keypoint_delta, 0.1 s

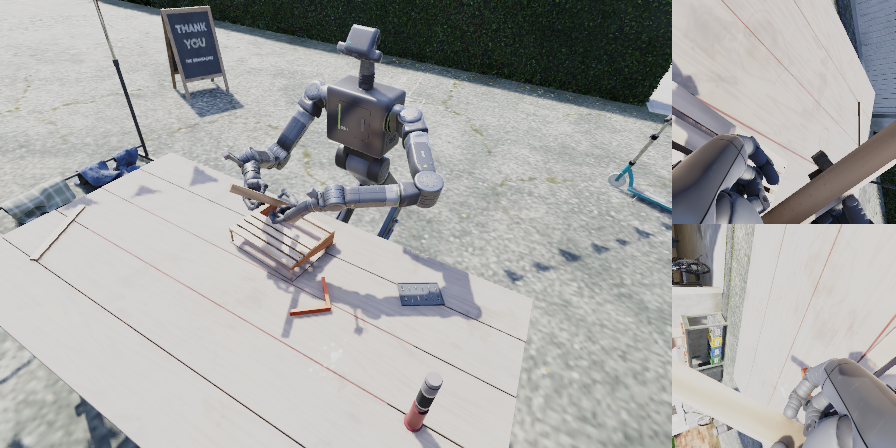R -203 688 926, 68 -22 -70, -35 74 -57, 12, tips 17 28 107, 18 65 108, 6 45 63, -10 43 56, -22 42 51. L -175 723 953, -81 -1 58, 41 -73 55, 27, tips 16 -18 106, 16 -76 107, 6 -44 74, -10 -40 66, -21 -39 60. Base. Camera 948, 3 65 76, 100 -5 0

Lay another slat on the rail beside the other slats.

R500500500496510494504492507t500506498i501494497m500500500r500500500l500500500 L487500510499501500499501500t500500500i499500500m500500500r500500500l500500500 B500500500
